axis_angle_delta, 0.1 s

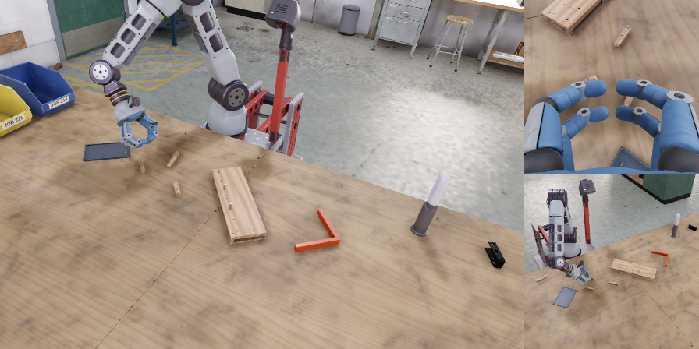R 752 -56 83, 14 67 -73, 98 -22 -2, 9, tips 18 -13 131, 18 13 130, -18 12 130, -18 -12 130. Base. Camera 1561 660 764, -75 -29 -59, -42 90 9

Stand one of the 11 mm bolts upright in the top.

position: -1.3 -4.3 -1.5; rotation: -0.89 0.38 -0.26 11.6; gripper: 0.9; thumb: 0.0 0.1 -0.1; index: 0.0 0.0 0.0; middle: 0.0 0.0 0.0; ring: 0.0 0.0 0.0
base: 0.0 0.0 0.0
